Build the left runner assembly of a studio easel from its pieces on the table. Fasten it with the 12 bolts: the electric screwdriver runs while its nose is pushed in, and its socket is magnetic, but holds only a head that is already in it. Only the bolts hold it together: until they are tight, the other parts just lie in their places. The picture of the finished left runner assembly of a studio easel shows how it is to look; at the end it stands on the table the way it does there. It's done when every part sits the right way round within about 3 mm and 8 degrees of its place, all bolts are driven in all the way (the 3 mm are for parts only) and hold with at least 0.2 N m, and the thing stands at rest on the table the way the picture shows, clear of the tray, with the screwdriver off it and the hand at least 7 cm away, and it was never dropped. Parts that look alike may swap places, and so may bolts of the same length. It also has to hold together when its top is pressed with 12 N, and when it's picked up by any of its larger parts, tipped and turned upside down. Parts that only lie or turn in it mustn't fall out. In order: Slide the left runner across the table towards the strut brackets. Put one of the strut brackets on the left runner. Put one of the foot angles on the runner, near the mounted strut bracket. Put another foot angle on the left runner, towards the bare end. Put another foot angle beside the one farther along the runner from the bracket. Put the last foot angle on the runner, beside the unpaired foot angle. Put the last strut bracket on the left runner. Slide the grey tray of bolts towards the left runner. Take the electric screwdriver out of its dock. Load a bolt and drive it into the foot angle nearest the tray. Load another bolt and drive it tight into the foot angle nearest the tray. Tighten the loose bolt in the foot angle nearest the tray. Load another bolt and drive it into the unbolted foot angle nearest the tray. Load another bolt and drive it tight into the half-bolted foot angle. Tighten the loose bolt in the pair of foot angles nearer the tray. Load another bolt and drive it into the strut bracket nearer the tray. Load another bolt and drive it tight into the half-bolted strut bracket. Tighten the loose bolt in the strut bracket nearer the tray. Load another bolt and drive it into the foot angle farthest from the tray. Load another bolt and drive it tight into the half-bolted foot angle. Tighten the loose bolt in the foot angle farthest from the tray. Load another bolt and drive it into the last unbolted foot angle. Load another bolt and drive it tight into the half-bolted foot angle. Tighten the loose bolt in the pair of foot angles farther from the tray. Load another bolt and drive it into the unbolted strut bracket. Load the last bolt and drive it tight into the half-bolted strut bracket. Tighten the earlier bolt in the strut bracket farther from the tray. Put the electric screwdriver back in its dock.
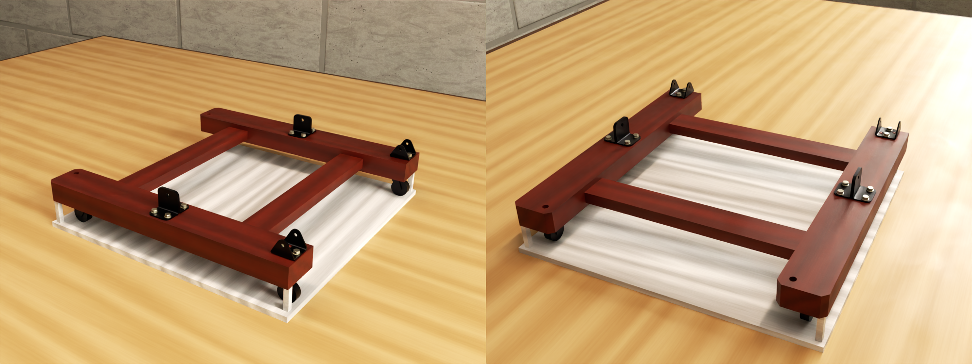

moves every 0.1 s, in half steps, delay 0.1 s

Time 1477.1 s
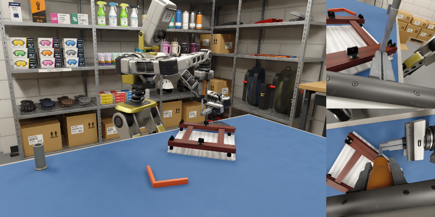C515 R554573594500600500579500561035e502530544 L553604594422522441440500580001e561586689

hold
hold
hold
hold
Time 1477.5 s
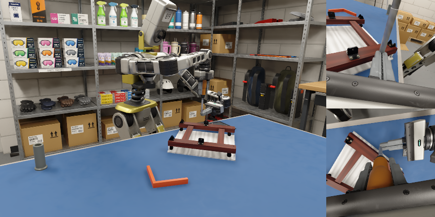C515 R554573594500600500579500561035e502530544 L553604594422522441440500580001e561586689

hold
hold
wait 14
L500500500500500500514
L500500500500500500509
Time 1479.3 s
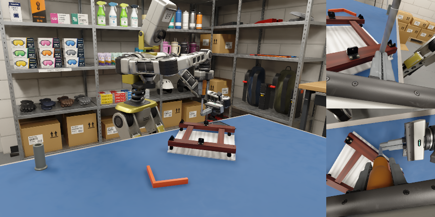C515 R554573594500600500579500561035e502530544 L553604594422522441440500580001e561587689

hold
hold
hold
hold
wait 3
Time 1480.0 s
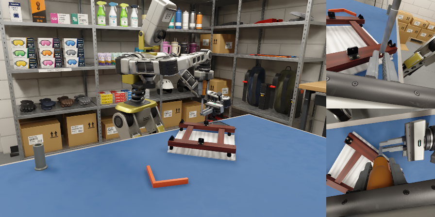C515 R554574594500600501579500561035e502530544 L553604594422522441440500580009e561587689

R500494500
R498490501
R498486501
R500484500
R500482500
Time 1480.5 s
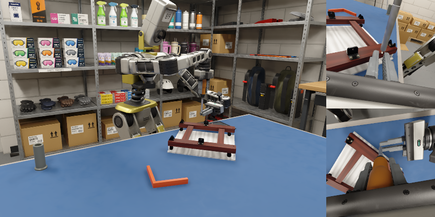C515 R553572594500600501579500561035e502529544 L553604594422522441440500580009e561587689

R500480500
R500484500
R500490500
hold
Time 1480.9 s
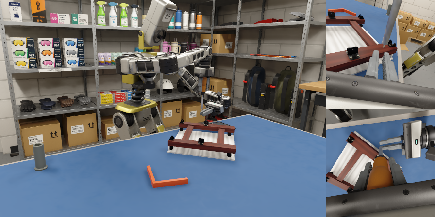C515 R553568594500600501579500561035e502527544 L553604594422522441440500580009e561587689

hold
hold
hold
hold
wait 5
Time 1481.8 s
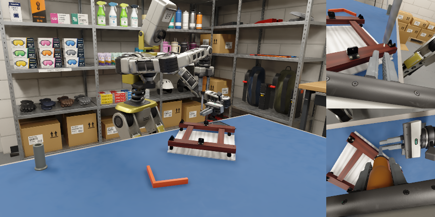C515 R553568594500600501579500561035e502527544 L553604594422522441440500580009e561587689

hold
hold
hold
hold
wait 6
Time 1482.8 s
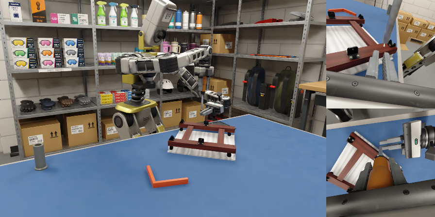C515 R553568594500600501579500561035e502527544 L553604594422522441440500580009e561587689

hold
hold
hold
hold
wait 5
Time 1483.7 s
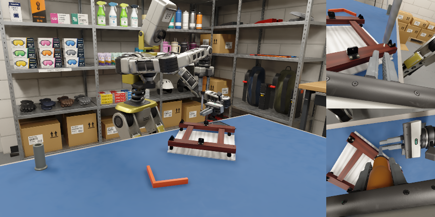C515 R553568594500600501579500561035e502527544 L553604594422522441440500580009e561587689

hold
hold
hold
R499500490 L505498503
R497500476 L514496509503500497500
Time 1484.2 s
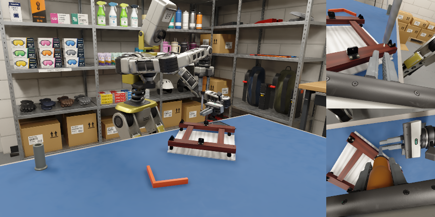C515 R553568594500600501579500561035e502527544 L553604594422522441440500580009e561587689

R493502453 L529502512511500488500
R492506433 L542510511517500477505
R492506414 L550522509528498462500
R491504404 L555534508539498450500
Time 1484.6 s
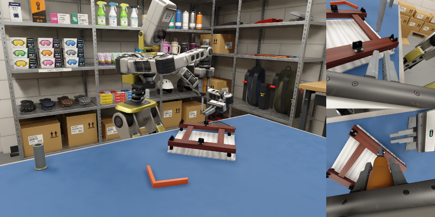C515 R552569584500600501579500561035e498528538 L559605596425533443440500580015e565583690

R490504400 L558538505546498444500
R488508399 L561538503548498439500
R487508400 L562536501550498438500
R487506400 L564532503548498439500
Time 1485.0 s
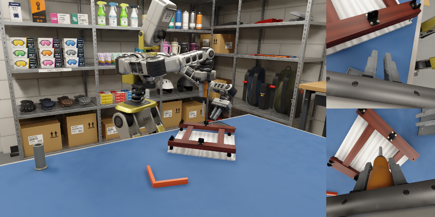C515 R550571562500600501579500561035e487530528 L572613597449576460438500579014e573573686

R487506400 L559528504545498442500
R488508399 L553524506540498449500
R488506399 L541516504531498462500
R488504401 L527510503520500474500
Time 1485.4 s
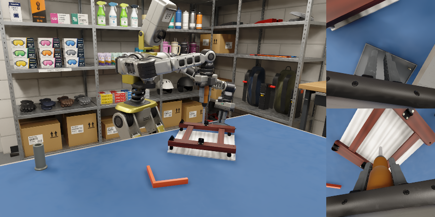C515 R547573539500600501579500561035e478531523 L585619598488599491437500578014e577567674

R488504404 L513504502509500486500
R489504409
R491506423
R494510444
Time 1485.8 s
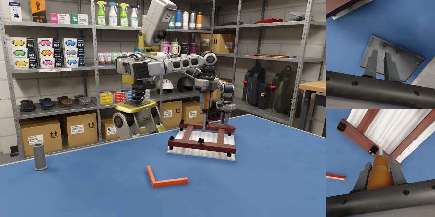C515 R544574518500600501579500561035e473532520 L589620598500600500437500577014e577566670

R496510469
R499508487
R500504497 L500500500
hold
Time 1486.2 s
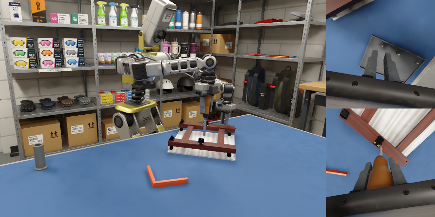C515 R543577509500600500579500561035e473532520 L589620598500600500437500577014e577566670

hold
hold
hold
hold
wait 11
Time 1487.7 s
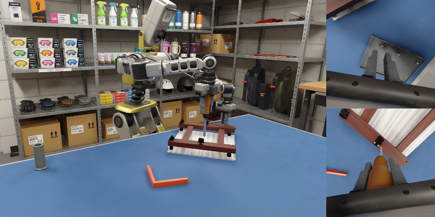C515 R543577509500600500579500561035e473532520 L589621598500600500437500577014e577566670

hold
hold
hold
hold
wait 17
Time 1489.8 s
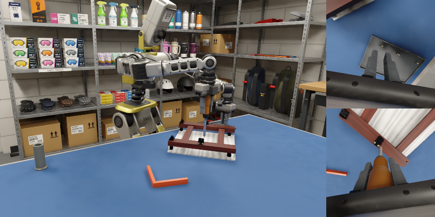C515 R543577509500600500579500561035e473532520 L589621598500600500437500577014e577566670

hold
hold
hold
hold
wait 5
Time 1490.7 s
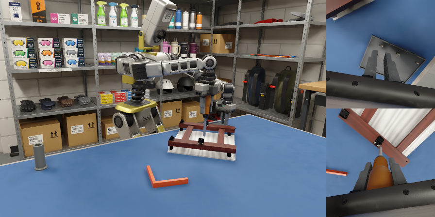C515 R543577509500600500579500561035e473532520 L589621598500600500437500577014e577566670

hold
hold
hold
hold
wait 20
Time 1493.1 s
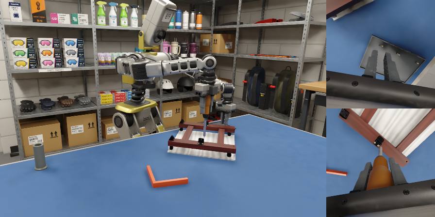C515 R543577509500600500579500561035e473532520 L589621598500600500437500577014e577566670

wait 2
L499504498500502500500
L499508498500504500500
L497514497500506500500
L496522495502508499500
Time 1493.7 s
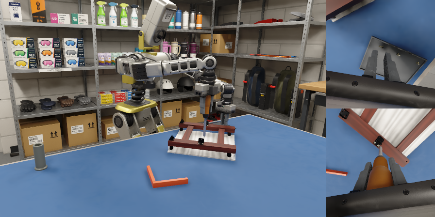C515 R543577509500600500579500561035e473532520 L589622598500600500438500579014e577566669

L496526498502506499500
L497524500500506500500
L499516498
L502510499
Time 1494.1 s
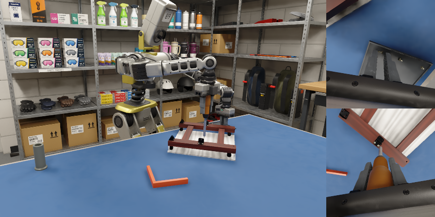C515 R543577509500600500579500561035e473532520 L588627597500600500442500582014e576568668

hold
L500502500
R500500500 L500502500500500500497
hold
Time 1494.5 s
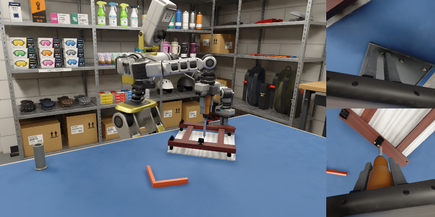C515 R543577510500600500579500561035e473532520 L588628597500600500442500582014e576569668

L500502500500500500497
hold
hold
L500502500500500500496
L500502500500500500508
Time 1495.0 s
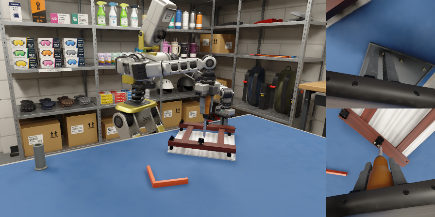C515 R543577509500600500579500561035e473532520 L588628597500600500442500582011e576569668

hold
hold
hold
hold
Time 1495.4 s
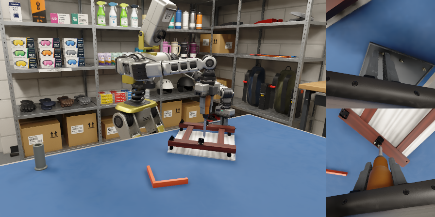C515 R543577509500600500579500561035e473532520 L588628597500600500442500582011e576569668

hold
hold
hold
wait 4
L500500500
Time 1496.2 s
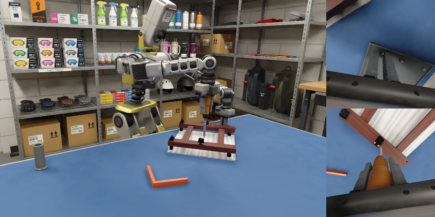C515 R543577509500600500579500561035e473532520 L588628597500600500442500582011e576569668

L500496500
L503490503
L507486508
L508492509
L508500509
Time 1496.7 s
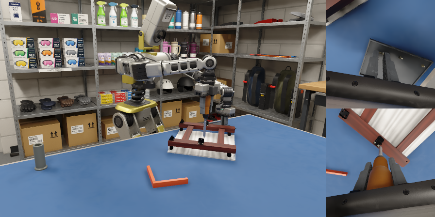C515 R543577509500600500579500561035e473532520 L589626598500600500442500582011e576568669

L508506506
L507510505
L503508503
L500506500e503496500
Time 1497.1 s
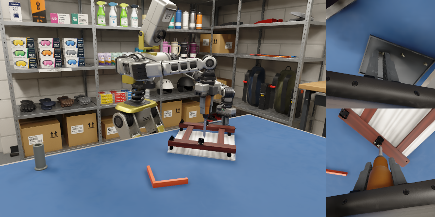C515 R543577509500600500579500561035e473532520 L590627599500600500442500582011e576568670

hold
L500500500500500500514
L500500500500500500506
hold
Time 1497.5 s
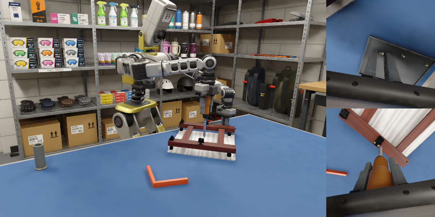C515 R543577509500600500579500561035e473533520 L590628599500600500442500582025e577568670

hold
hold
hold
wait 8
L500496500
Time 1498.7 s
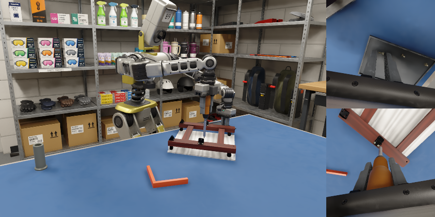C515 R543577509500600500579500561035e473533520 L590628599500600500442500582017e577568670

L500492500500502500500
L502486499500512500500
L502484499500526500503
L500486497500544500500
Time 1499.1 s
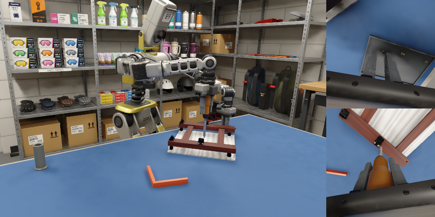C515 R543577509500600500579500561035e473533520 L590625599500600500448500586017e577567670

L499488496500560500497
L500490494500570500500
L502492496500576500500
L500494494500578500500
